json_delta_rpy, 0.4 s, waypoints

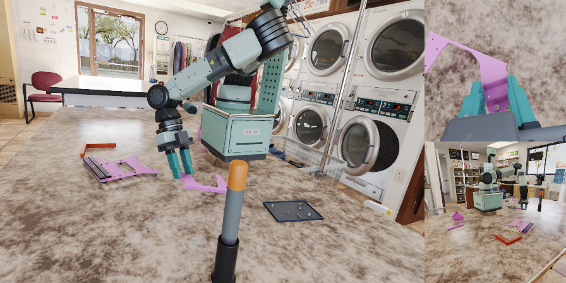R 296 247 87, -20 40 -90, 92 38 -4, 32. Camera 500 835 371, -42 -86 -28, -91 41 10

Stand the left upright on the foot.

{"arm": {"position": {"x": 35.1, "y": -11.2, "z": 26.5}, "rotation": {"roll": -25.0, "pitch": -2.0, "yaw": 5.1}, "grip": 0.29}}
